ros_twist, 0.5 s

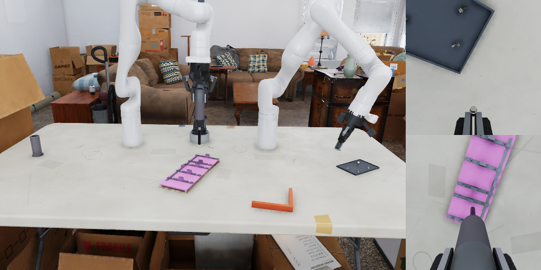R 309 18 300, -1 -1 -100, -6 -100 1, 38. L 295 590 106, -7 -32 -94, 85 -51 12, 2. Camera 1581 91 585, -94 -4 -33, -5 100 0

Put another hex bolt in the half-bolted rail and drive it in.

right_twist: {linear: {x: 0.019, y: 0.053, z: 0.015}, angular: {x: 0.00, y: 0.00, z: 0.60}}
right_gripper: {position: 0.028}
left_twist: {linear: {x: 0.016, y: -0.115, z: 0.018}, angular: {x: -0.22, y: -0.17, z: -0.65}}
left_gripper: {position: 0.001}
